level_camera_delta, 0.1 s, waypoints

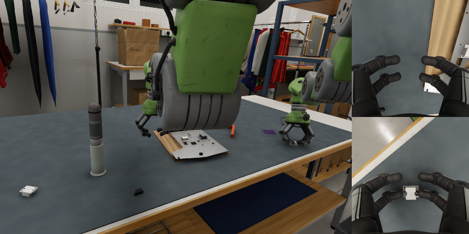R 559 394 897, -2 96 -30, -100 1 10, 26, tips 18 -20 131, 18 21 131, -18 21 131, -18 -22 131. L -66 339 793, -2 100 5, 93 0 37, 35, tips 18 25 131, 18 -25 130, -18 -25 131, -18 25 130. Base. Camera 404, 2 31 95, 100 -6 0

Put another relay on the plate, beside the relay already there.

R500499500501500501487t500505500i500491500m500492500r500509500 L500500500501500500500t500500500i500500500m500499500r500500500 B500500500
